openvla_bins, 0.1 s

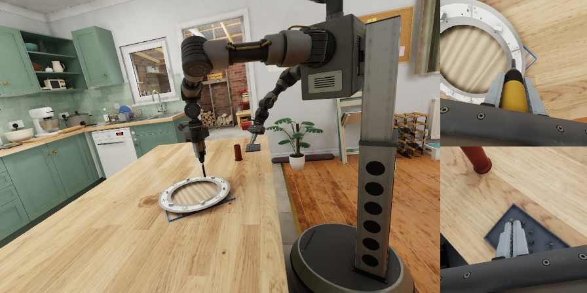R 208 -25 1398, -35 93 -14, -64 -12 76, 2. L -91 35 995, 15 95 26, 63 -30 71, 30. Base. Camera 440, -15 -95 -28

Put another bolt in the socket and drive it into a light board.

128 128 128 128 128 128 0 127 128 128 128 128 128 3 128 128 128
